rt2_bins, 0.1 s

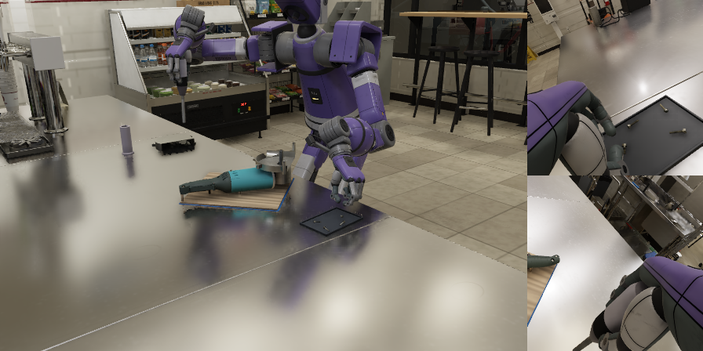R 510 -231 319, 1 0 -100, 98 18 1, 29, tips 15 23 124, 23 67 125, 6 67 125, -10 43 55. L 550 424 33, 28 -1 -96, -33 -94 -9, 6, tips 18 -32 107, 18 -62 108, 7 -43 74, -10 -41 66. Base. Camera 1621 1036 572, -72 -60 -34, -63 78 -2

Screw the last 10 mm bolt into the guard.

0 128 128 128 128 128 128 218 128 128 128 128 128 128 128 128 128 128 128 128 127 128 128 123 127 152 240 128 128 128 128 128 128 128 128 128 128 128 128 128 128 128
